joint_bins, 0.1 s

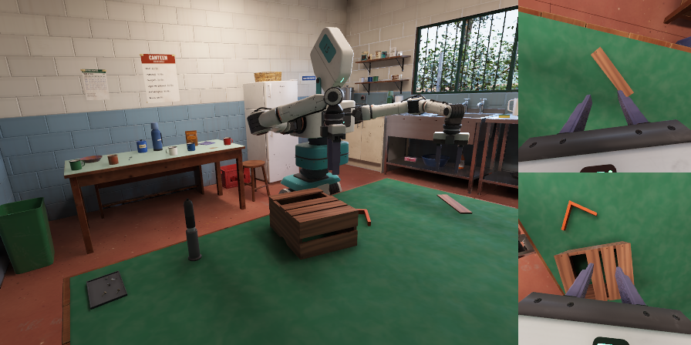R joints 102 60 -83 95 -82 107 -23, 460 -341 269, 0 0 -100, 86 -50 0, 53. L joints 101 41 -103 76 99 -87 -35, 550 280 172, -1 0 -100, 93 36 -1, 62. Torso joints 337. Base. Camera 1207 -1101 555, -83 49 -26, 52 85 -5

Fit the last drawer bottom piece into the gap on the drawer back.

128 128 128 128 128 128 128 105 121 127 127 120 125 135 143 123 128 128 128 128
